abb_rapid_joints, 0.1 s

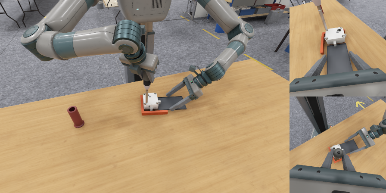R joints 63 40 -63 105 -78 94 107, 499 -133 202, -36 36 -86, 70 71 0, 32. L joints 51 34 -81 96 -85 51 -59, 501 -1 18, -19 -68 -71, -97 26 1, 96. Torso joints 750. Base. Camera 994 -313 589, -69 23 -69, 32 95 0
T_ROB_R: MoveAbsJ [63.0,40.1,-63.4,104.9,-78.0,94.4,107.3], vmax, fine, tool0;
T_ROB_R: g_MoveTo 32.3;
T_ROB_L: MoveAbsJ [51.4,33.7,-80.6,95.6,-85.1,51.5,-59.2], vmax, fine, tool0;
T_ROB_L: g_MoveTo 95.8;
Set_torso [750.2];
Set_base [0.0,0.0,0.0];

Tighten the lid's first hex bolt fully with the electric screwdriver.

T_ROB_R: MoveAbsJ [63.9,36.8,-64.0,103.6,-78.7,94.1,109.2], vmax, fine, tool0;
T_ROB_R: g_MoveTo 22.5;
T_ROB_L: MoveAbsJ [50.8,33.0,-80.3,95.3,-84.3,50.9,-60.2], vmax, fine, tool0;
T_ROB_L: g_MoveTo 85.6;
Set_base [0.0,0.1,0.0];
